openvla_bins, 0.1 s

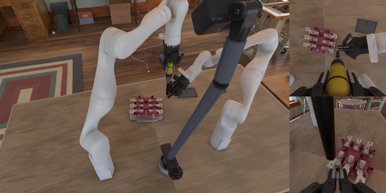R 152 -12 1175, -71 69 12, -49 -61 62, 5. L 132 -157 998, 2 70 72, 97 -19 16, 35. Camera 989, -1 -70 -71

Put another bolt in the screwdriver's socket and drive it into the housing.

128 128 126 127 126 130 0 128 128 128 128 128 128 0
